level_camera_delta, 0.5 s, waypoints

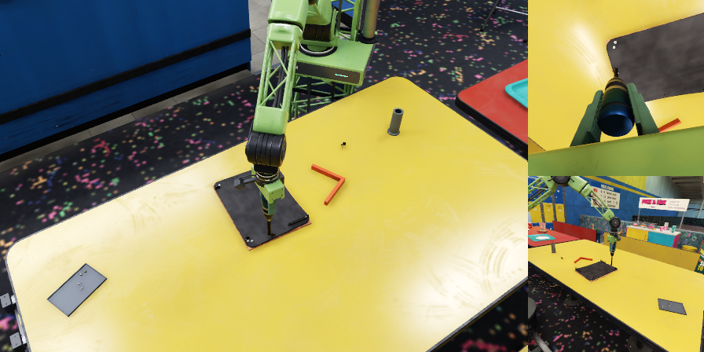R -18 1051 842, -1 100 -1, -46 0 89, 36. Base. Camera 1971, -2 73 68, 100 3 0

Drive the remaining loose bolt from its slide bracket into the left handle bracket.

R498498499500500500464 B500500500
